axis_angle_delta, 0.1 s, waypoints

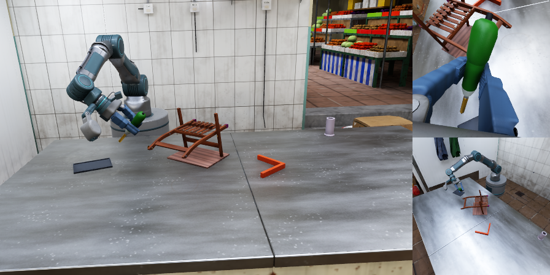R 707 99 163, -6 72 -70, 90 -27 -35, 25. Base. Camera 1924 324 534, -95 3 -32, 5 100 -3

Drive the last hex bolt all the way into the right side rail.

position: -1.7 4.5 3.2; rotation: 0.77 -0.15 0.62 8.9; gripper: 0.0
base: 0.0 0.0 0.0
